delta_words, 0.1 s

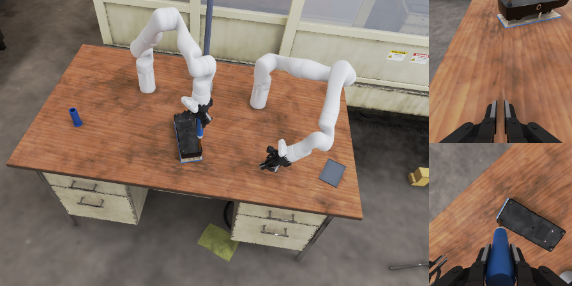R -2 1114 988, 0 100 0, -66 0 75, 30. L 316 1329 915, -65 76 9, 14 0 99, 10. Camera 2151, 4 79 62, 100 -5 0

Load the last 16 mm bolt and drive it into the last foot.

R down 7 away 1 tipaway 0 close 30 L right 0
